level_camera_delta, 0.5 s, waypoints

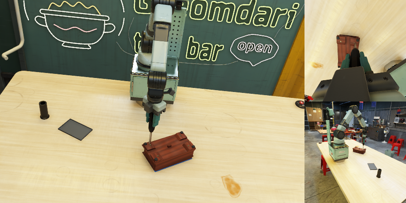R 86 935 1063, 1 100 0, -71 1 70, 29. Camera 1917, 6 61 79, 100 -9 0

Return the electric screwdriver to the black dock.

R406463540500513500471
